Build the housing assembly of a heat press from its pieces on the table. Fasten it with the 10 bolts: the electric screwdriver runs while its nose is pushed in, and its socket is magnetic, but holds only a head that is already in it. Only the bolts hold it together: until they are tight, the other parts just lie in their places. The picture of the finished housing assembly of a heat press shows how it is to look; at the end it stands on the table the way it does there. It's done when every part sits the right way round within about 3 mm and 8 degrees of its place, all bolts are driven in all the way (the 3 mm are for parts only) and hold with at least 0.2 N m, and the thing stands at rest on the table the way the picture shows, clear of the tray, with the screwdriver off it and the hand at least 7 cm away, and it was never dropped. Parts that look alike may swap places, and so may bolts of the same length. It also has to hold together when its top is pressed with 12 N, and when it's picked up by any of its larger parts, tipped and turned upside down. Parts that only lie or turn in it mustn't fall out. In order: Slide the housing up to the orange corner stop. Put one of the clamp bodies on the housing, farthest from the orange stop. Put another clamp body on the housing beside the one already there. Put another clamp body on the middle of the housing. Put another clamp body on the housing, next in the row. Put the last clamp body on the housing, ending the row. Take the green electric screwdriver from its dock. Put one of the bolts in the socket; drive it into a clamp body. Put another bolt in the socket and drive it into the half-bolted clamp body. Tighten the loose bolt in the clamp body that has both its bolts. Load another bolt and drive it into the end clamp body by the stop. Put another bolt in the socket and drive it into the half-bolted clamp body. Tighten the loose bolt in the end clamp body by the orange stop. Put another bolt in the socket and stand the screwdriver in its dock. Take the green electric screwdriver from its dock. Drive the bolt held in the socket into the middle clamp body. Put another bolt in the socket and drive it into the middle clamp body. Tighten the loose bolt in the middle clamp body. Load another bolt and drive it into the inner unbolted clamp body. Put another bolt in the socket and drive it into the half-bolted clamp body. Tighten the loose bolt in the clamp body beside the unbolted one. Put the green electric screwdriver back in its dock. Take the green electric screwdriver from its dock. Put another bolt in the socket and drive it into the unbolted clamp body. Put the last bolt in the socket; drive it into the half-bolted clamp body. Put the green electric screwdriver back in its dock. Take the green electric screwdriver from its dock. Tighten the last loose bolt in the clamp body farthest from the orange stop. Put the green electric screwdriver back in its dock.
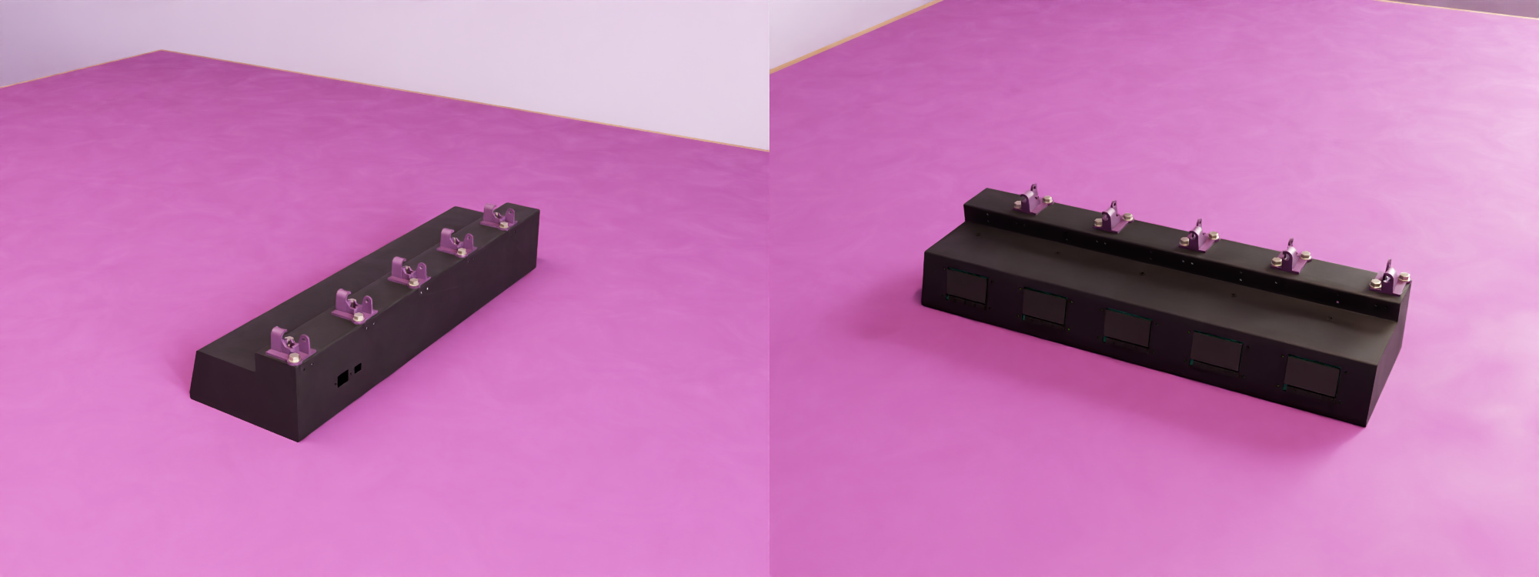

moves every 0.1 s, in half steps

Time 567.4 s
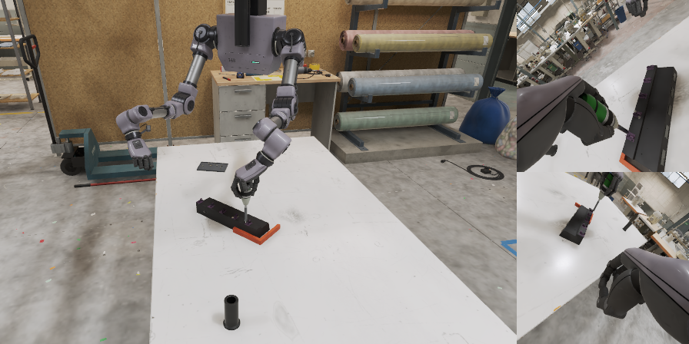C527 R387676589500600500561500421000t515541608i521550609m505544570r489541562l473538556e413627674 L493665527499600501598501522029t515476624i522432625m505432625r488457556l472460551e530612607

Li500516495m499517493
Li500516495m499517493
Li500516495m499517493
Li500516495m499517493
Li500516495m499517493
Li500516495m499517493
Lt504468488i500516495m499517493
Li500516495m499517493
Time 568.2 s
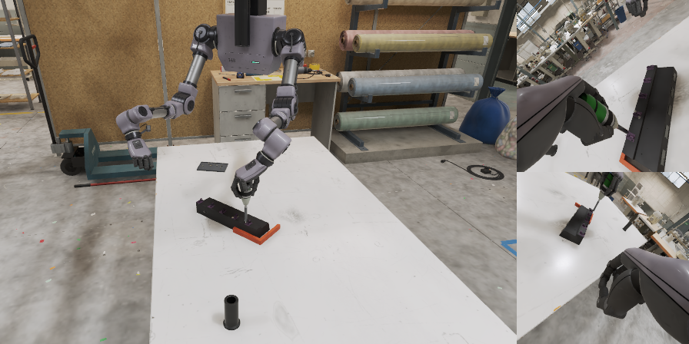C527 R387675589500600500561500421000t515541608i521550609m505544570r489541562l473538556e413627674 L493665527499600501598501522029t514476624i522432625m505432625r488457556l472460551e530612607

Li500516495m499517493
Li500516495m499517493
Li500516495m499517493
Li500516495m499517493
Lt505468488i500516495m499517493
Li500516495m499517493
Li500516495m499517493
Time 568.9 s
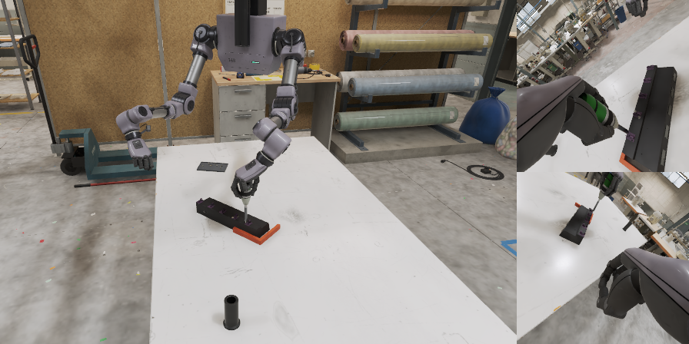C527 R387676589500600500561500421000t515541608i521550609m505544570r489541562l473538556e413627674 L493665527499600501598501522029t515476624i522432625m505432625r488457556l472460551e530612607

Lt504467488i500516495m499517493
Lt504465486i500518494m499518492
Li500518494m499518492
Lt503466487i500517495m499518492
Li500517495
Lt503467488i500517495m499517493
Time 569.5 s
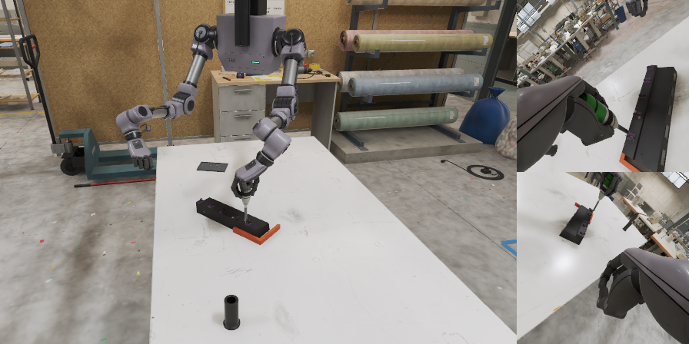C527 R387675589500600500561500421000t515541608i521550609m505544570r489541562l473538556e413627674 L493665527499600501598501522029t515476624i522432625m505432625r488457556l472460551e530612607

Lt504468488i500516495m499517493
L500500500t504469489i500516496m499517493
L499500501i500515496m499516493
L499502501i500515496m499516493
